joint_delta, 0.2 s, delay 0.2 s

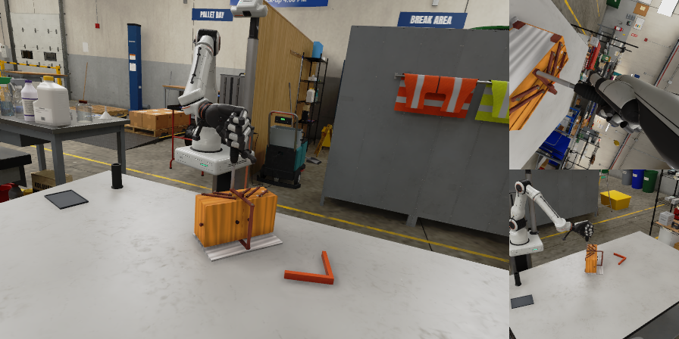R joints -36 14 115 -59 -54 -13, 516 535 302, 68 64 -35, -69 73 0, 0, tips 91 136 113, 31 50 89, 8 51 78, -18 52 67, -42 62 70. Torso joints 482. Base. Camera 1172 1024 503, -81 -51 -30, -56 82 10

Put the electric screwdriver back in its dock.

R500486493481506525501t500499500i500501498m500503500r500502498l500501499 B500500500
